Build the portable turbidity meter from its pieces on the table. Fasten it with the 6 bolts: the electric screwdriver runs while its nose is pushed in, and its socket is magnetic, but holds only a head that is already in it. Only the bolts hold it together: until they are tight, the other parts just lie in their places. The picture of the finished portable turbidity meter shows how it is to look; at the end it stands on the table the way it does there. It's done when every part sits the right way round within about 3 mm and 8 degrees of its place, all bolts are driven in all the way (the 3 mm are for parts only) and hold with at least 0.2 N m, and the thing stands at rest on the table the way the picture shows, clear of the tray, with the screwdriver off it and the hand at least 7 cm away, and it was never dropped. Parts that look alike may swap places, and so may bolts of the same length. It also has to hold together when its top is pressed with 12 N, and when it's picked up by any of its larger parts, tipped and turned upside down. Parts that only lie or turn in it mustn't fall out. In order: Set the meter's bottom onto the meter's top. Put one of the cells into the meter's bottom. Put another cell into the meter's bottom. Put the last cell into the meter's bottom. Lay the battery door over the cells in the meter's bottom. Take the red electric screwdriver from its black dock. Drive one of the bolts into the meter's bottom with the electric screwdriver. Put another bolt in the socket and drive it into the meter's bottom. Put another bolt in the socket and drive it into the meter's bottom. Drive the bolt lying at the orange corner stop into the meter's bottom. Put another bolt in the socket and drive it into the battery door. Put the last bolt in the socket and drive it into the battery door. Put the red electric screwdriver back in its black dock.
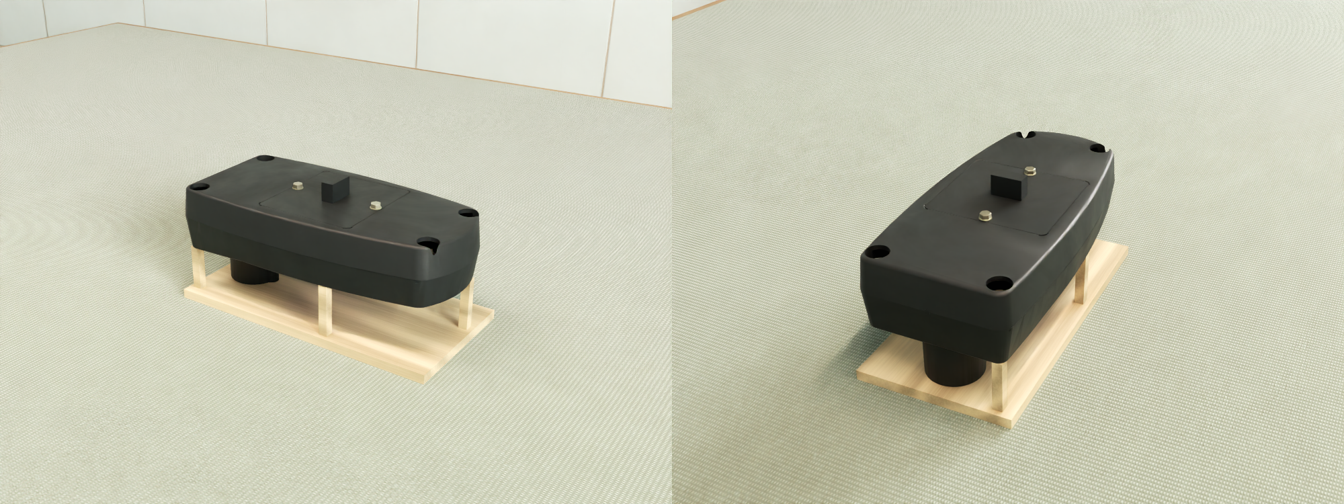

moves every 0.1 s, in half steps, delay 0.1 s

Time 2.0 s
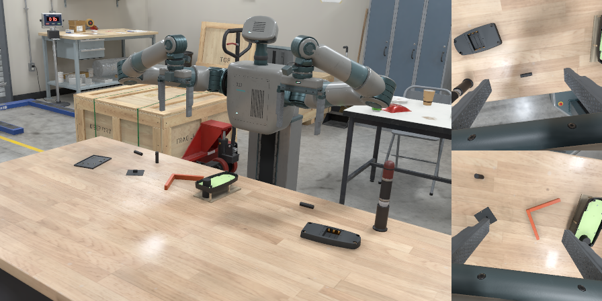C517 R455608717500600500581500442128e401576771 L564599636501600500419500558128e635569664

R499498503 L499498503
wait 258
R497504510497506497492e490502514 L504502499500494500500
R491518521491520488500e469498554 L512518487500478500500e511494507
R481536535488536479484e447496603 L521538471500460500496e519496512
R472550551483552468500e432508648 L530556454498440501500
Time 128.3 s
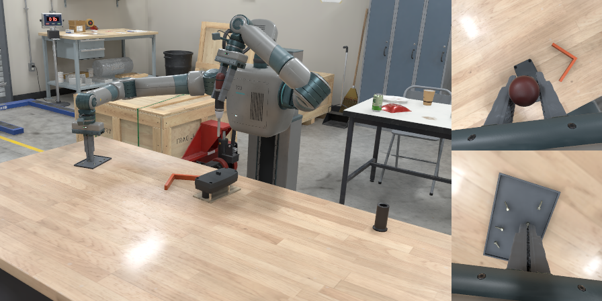C517 R358674755500600503402500520002e385608833 L497584676472594480443500582033e577568655

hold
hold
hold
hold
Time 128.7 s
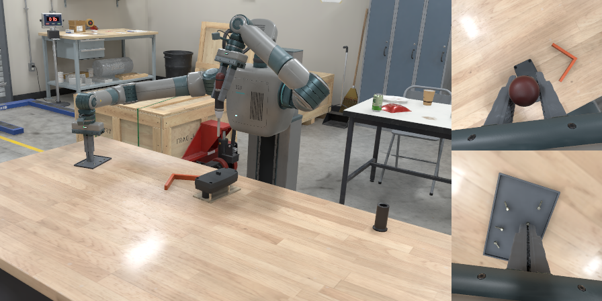C517 R357674755500600503402500520002e386613833 L497584676472594480443500582033e576568654

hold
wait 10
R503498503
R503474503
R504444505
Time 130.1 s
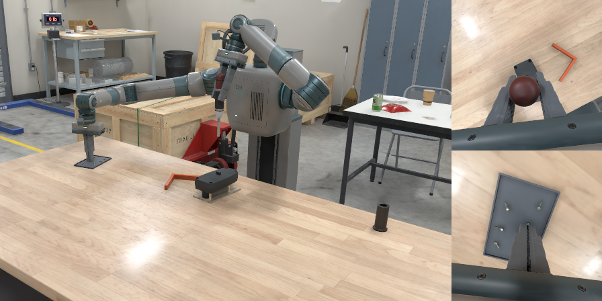C517 R358674755500600504402500520002e386613833 L497584676472594480443500582033e576568654

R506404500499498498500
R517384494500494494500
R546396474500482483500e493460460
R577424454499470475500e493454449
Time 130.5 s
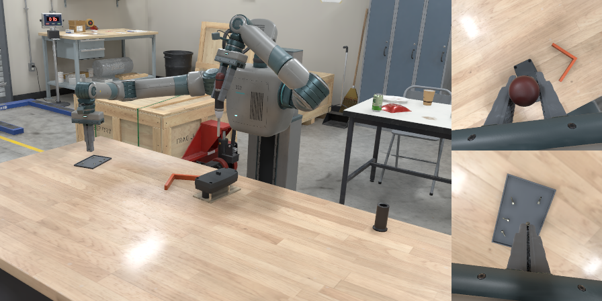C517 R360658754504600503401503516002e385607831 L497584676472594480443500582033e576568654

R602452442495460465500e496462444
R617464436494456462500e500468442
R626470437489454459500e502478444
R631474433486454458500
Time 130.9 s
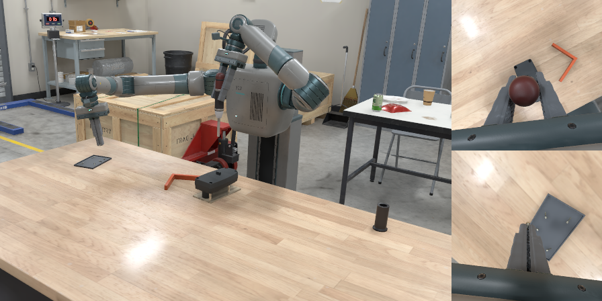C517 R377652744522597503403523492002e384602823 L497584676472594480443500582033e576568654

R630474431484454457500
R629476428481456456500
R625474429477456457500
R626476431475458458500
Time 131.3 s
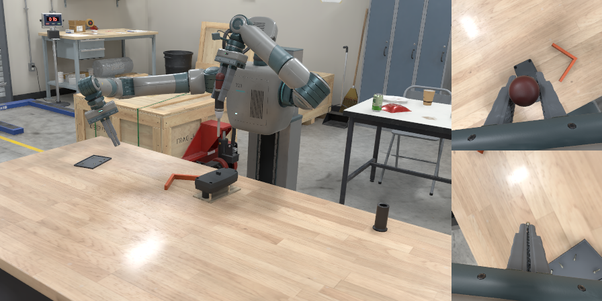C517 R398648732544590503416542465002e386604812 L497584676472594480443500582033e577568654

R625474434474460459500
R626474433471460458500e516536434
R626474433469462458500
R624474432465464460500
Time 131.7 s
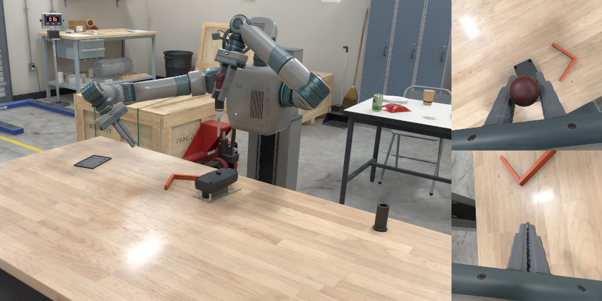C517 R418644721563577502439552441002e388610802 L497584676472594480443500582033e576568654

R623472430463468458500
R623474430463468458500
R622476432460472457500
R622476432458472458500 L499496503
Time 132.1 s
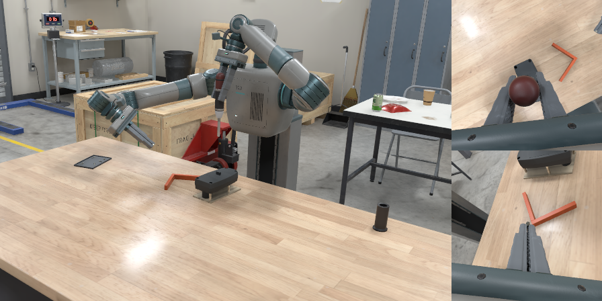C517 R438640709579561501464549421002e393618791 L497584676472594480443500582033e576568654

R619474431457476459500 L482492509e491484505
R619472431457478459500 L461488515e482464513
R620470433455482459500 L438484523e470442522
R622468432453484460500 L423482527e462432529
